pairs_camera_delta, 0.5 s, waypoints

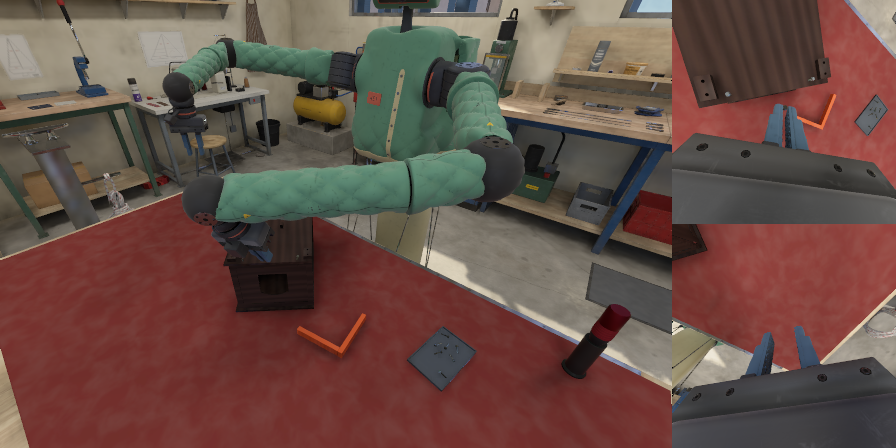R -493 -255 1068, 0 83 56, -100 4 -7, 30. L -162 72 691, 27 54 80, 93 7 -36, 6. Base. Camera 1434, 1 -83 -56

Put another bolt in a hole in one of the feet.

R: position x=+0 y=+0 z=+0 rotation rx=+0.0 ry=+0.1 rz=-0.1 | L: position x=-95 y=-22 z=+19 rotation rx=+14.6 ry=+2.2 rz=+5.0 grip=-6 | base forward=+0 left=+0 turn_left=+0.0
